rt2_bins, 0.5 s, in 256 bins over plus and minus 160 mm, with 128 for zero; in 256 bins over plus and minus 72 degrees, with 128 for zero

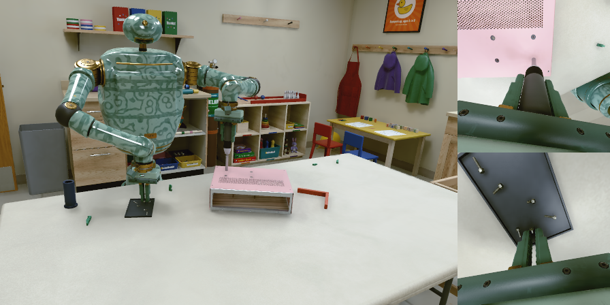R 452 -111 15, 0 0 -100, -55 -84 0, 8. L 484 232 237, 1 -1 -100, -71 -71 -1, 33. Base. Camera 1681 -419 600, -84 46 -30, 47 88 4

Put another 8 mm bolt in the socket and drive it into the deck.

0 128 128 128 128 128 128 244 128 128 128 128 128 128 255 128 128 128
